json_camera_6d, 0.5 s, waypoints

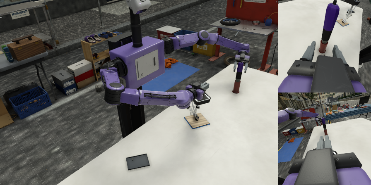R 368 -38 1218, 74 -35 57, 67 36 -65, 6. L 722 -161 1579, -34 83 -45, -91 -16 39, 60. Base. Camera 1700, -9 -83 -55
{"right": {"position": [0.368, -0.038, 1.218], "rotation": [-0.020, -0.864, -0.503, 0.672, 0.361, -0.647], "gripper": 0.006}, "left": {"position": [0.722, -0.161, 1.579], "rotation": [-0.250, -0.540, -0.804, -0.907, -0.160, 0.389], "gripper": 0.060}, "base": [0.000, 0.000, 0.000]}

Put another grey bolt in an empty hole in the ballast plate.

{"right": {"position": [0.370, -0.029, 1.225], "rotation": [-0.034, -0.859, -0.510, 0.667, 0.361, -0.652], "gripper": 0.000}, "left": {"position": [0.721, -0.161, 1.579], "rotation": [-0.250, -0.540, -0.803, -0.907, -0.160, 0.390], "gripper": 0.060}, "base": [0.000, 0.000, 0.000]}
